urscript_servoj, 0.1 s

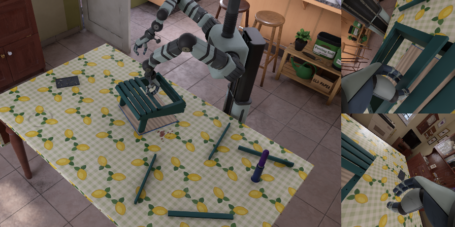R joints 122 47 68 119 69 15 -21, 504 -201 278, -1 0 -100, 100 0 -1, 24, tips 13 21 105, 19 58 105, 5 58 105, -8 33 55. L joints 127 -1 27 94 13 -43 -150, 477 65 179, 41 7 -91, 85 33 41, 23, tips 13 -20 104, 20 -55 105, 5 -55 105, -8 -36 47. Torso joints 763. Base. Camera 686 1559 1449, -16 -71 -69, -98 16 7
servoj([2.1281, 0.8226, 1.1869, 2.0709, 1.1993, 0.2553, -0.3600]) # right
rq_move(178) # right
set_thumb([0.013, 0.021, 0.105]) # right
set_index([0.019, 0.058, 0.105]) # right
set_middle([0.005, 0.058, 0.105]) # right
set_ring([-0.008, 0.033, 0.055]) # right
servoj([2.2137, -0.0231, 0.4740, 1.6375, 0.2296, -0.7437, -2.6145]) # left
rq_move(182) # left
set_thumb([0.013, -0.020, 0.104]) # left
set_index([0.020, -0.055, 0.105]) # left
set_middle([0.005, -0.055, 0.105]) # left
set_ring([-0.008, -0.036, 0.047]) # left
set_torso([0.763])
set_base([0.000, 0.000, 0.0000])

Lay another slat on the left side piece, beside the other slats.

set_middle([0.005, 0.059, 0.105]) # right
servoj([2.2129, -0.0222, 0.4719, 1.6367, 0.2297, -0.7414, -2.6157]) # left
rq_move(179) # left
set_index([0.020, -0.056, 0.105]) # left
set_base([0.000, 0.000, -0.0006])
